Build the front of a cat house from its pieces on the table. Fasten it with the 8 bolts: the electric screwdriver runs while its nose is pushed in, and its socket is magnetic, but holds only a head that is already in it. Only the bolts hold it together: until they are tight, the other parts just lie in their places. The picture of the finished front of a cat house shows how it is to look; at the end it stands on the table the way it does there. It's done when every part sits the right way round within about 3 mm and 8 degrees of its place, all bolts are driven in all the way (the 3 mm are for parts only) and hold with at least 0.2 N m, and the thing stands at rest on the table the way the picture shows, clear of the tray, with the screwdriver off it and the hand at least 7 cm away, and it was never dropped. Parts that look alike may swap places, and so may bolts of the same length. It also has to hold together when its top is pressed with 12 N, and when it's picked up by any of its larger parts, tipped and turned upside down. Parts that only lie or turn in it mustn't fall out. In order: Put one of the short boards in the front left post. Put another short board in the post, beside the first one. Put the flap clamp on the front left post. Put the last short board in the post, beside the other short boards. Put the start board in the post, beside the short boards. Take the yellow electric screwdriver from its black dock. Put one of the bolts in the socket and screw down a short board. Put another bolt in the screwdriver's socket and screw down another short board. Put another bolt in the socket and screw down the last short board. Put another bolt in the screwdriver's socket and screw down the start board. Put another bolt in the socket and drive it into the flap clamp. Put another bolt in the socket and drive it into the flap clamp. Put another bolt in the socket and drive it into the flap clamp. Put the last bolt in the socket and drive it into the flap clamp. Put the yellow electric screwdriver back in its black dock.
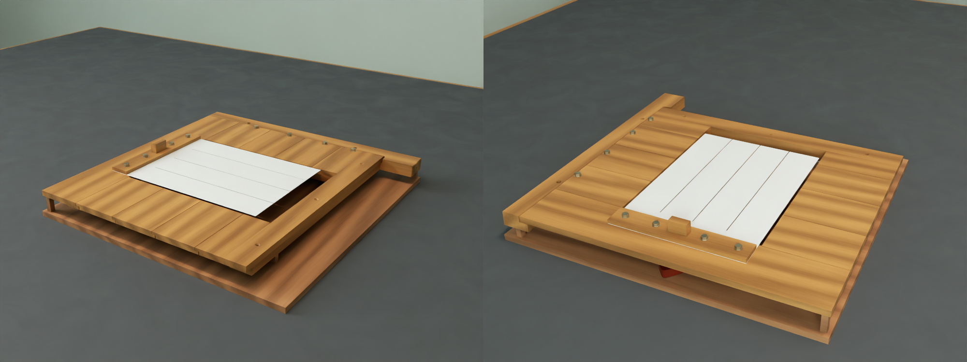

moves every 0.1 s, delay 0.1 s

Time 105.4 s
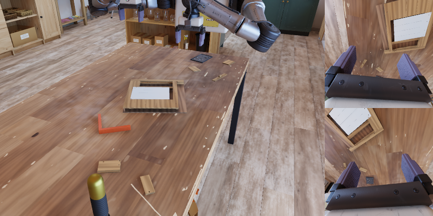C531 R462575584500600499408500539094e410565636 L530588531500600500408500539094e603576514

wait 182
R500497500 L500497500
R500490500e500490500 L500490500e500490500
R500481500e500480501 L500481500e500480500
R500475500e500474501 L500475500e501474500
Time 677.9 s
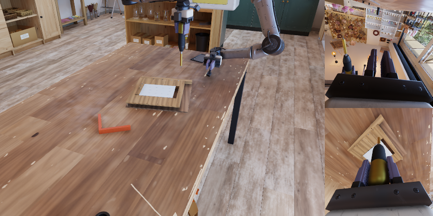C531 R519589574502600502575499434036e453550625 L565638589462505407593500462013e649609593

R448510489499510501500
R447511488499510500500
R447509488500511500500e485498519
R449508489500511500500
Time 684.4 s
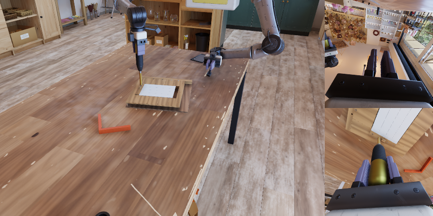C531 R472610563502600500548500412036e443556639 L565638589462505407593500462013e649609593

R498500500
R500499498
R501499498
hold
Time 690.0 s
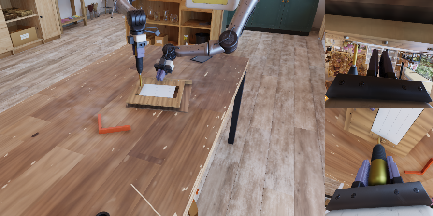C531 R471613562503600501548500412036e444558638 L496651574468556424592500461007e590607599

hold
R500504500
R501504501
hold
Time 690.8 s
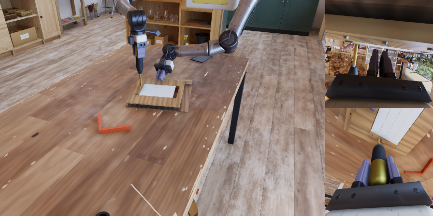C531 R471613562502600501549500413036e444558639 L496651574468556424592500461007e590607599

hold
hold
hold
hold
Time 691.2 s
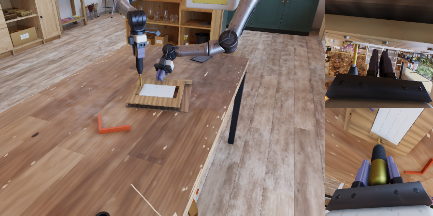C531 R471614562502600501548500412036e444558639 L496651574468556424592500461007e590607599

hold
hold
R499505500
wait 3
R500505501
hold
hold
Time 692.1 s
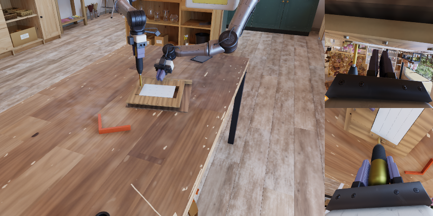C531 R471614562503600501548500412036e444558639 L496651574468556424592500461007e590607599

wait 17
L501501500
L500503500
L500505501
L500506501
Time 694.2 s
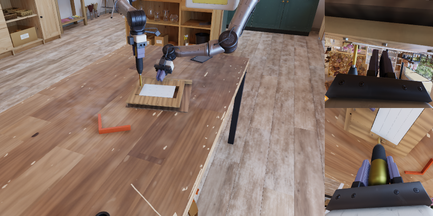C531 R471614562503600501548500412036e444558639 L496652574468556424592500461007e589607600

L500506500
L500504500
R500504501 L500503501
R500502501
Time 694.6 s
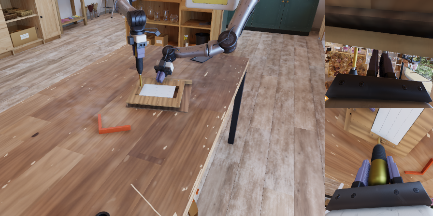C531 R471614562503600501548500412036e444558639 L496653574468556424592500461007e589607600

R500500501
R500497501
R500495501
R499493501
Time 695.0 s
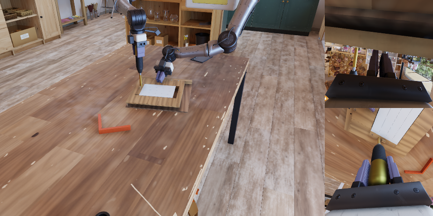C531 R471613562502600501548499412036e443557639 L496653574468556424592500461007e589607600

R499489500
R499490499
R500494499
R501497500
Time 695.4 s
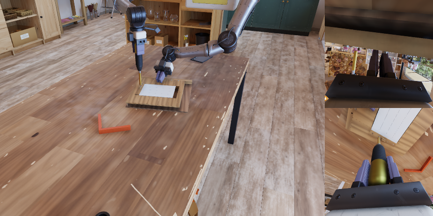C531 R471609562502600501548500412036e443556639 L496653574468556424592500461007e589607600

hold
hold
hold
hold
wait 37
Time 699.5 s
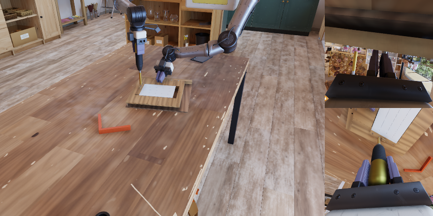C531 R471609562502600501548500412036e443556639 L496653574468556424592500461007e589607600

hold
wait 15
R500495501 L501499500501500499500
R500489502 L501495500
R502481507500497500500e494488505 L504488505503503499500
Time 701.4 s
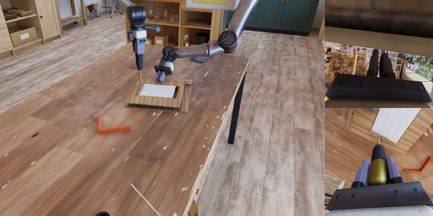C531 R471607563502600501548500412036e442555639 L496652574468557424592500461007e589607600

R504474514500493500500 L508483513507506497500
R506470523500489500500 L517485525513510493500e521499485
R507469529500486500500 L524489537518513489500
R508469533500484500500 L529492544520516486500
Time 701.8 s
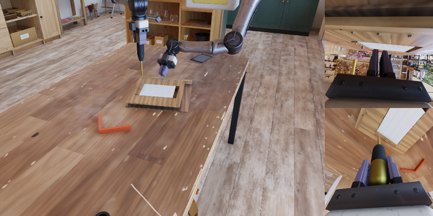C531 R473595572502600501561499421036e437549646 L503646585465573441585499448007e598607594

R510469535500484500500 L531495546520517485500
R510469536500483499500 L532497546520518483500
R509470535501483499500 L532498546520518481500
R509472535501484500500 L532501547518518480500
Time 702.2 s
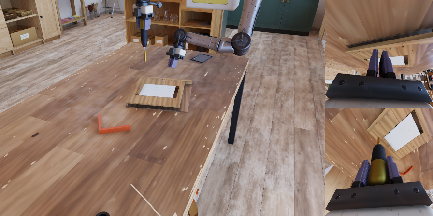C531 R478582588502600501579499439036e432543656 L516644605474593474569499427007e605607591

R510474534500485500500 L533505548517518479500
R509479528500488500500 L535507547516518477500
R507485518501491500500 L536507545514518477500
R504491508 L534508542512517477500e487496501
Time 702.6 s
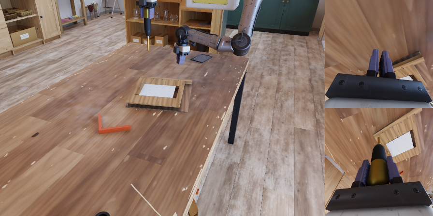C531 R481573600501600501589500454036e429539662 L531647625502600501546500411007e604609593

L531509540510516477500e478487494
L524509532507513481500e476486493
R499499500 L515507522505508487500e481489496
L508504512503504493500
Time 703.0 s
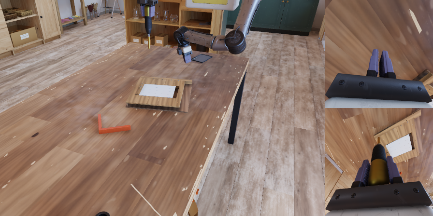C531 R482573600501600502589500455036e429539662 L541651639530595509528500404007e596604591

L503502504501502497500
hold
L500500500
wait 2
B497500500
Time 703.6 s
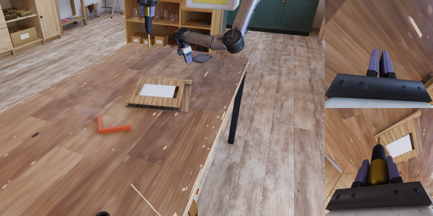C531 R482573600501600502589500455036e429539662 L542651641532594509527500404007e595603591

B489500500
B476501500
R501500503500499500500 B463501500
B452501500
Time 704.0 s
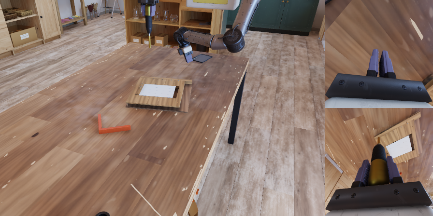C531 R484572606501600502589500455036e433539671 L545651646532594509527500404007e598603600

B444502500
B440502500
B439501501
B440501501
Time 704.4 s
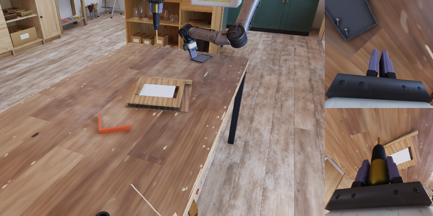C531 R494573630501600502590500456036e443539694 L555651670532594509527500404007e609603624

B444502500
B453502500
B463501500
B475500500
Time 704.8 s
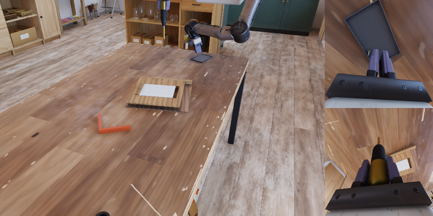C531 R504573652501600502590500456036e452539714 L565651692532594509527500404007e617603643

B488500500
hold
hold
hold
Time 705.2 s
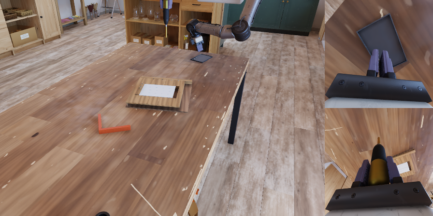C531 R505573655501600502590500456036e453539717 L566651696532594509527500404007e618603646

hold
hold
hold
hold
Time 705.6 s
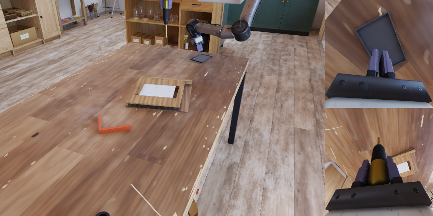C531 R505573655501600502590500456036e453539717 L566651696532594509527500404007e618603646

hold
hold
hold
hold
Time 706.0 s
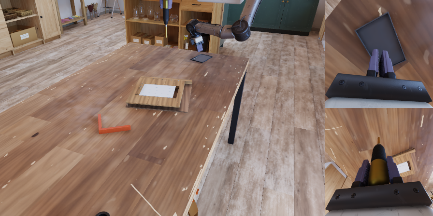C531 R505573655501600502590500456036e453539717 L566651696532594509527500404007e618603646

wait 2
L500503500
L500508500e498497498
L500511500
L499512498e497496497
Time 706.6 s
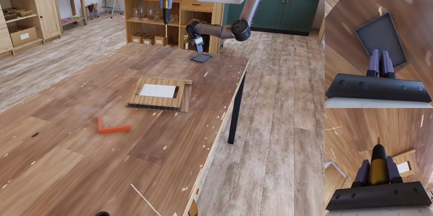C531 R505573655501600502590500456036e453539717 L566654696532594509527500404007e618603646

L500509499
hold
hold
hold
L500500500
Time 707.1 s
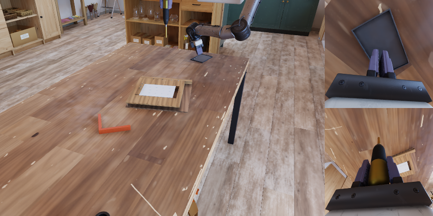C531 R505573655501600502590500456036e453539717 L566657695532594509527500404007e617602645

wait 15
L499501499500501499500
L498502499501504496500
L497503498501507494500
L496504498501509493500
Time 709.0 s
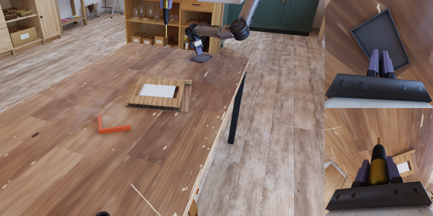C531 R505573655501600502590500456036e453539717 L565657695538592508521500402007e614602646

L497504497501510492500
L497505497501509493500
L498506498501506495500
L499507499500503497500
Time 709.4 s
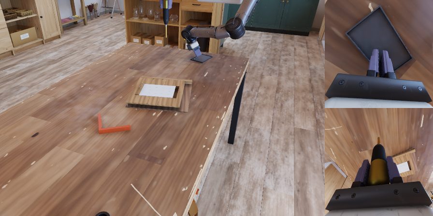C531 R505573655501600502590500456036e453539717 L564660694548588504508500400007e609600649

L499506500
L499505500500501500500
L499503500
L500502500500500500500
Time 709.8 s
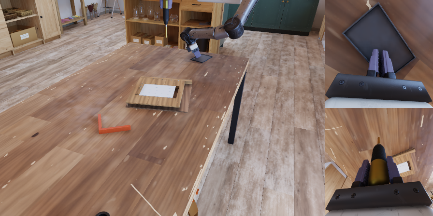C531 R505573655501600502590500456036e453539717 L564662694549587503507500400007e608601650

hold
L500500500500500500497
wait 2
L500500500500500500509
L500500500500500500497
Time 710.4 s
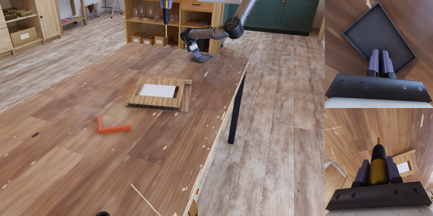C531 R505573655501600502590500456036e453539717 L564662694549587504507500400005e608601651

hold
hold
hold
L500500500500500500509
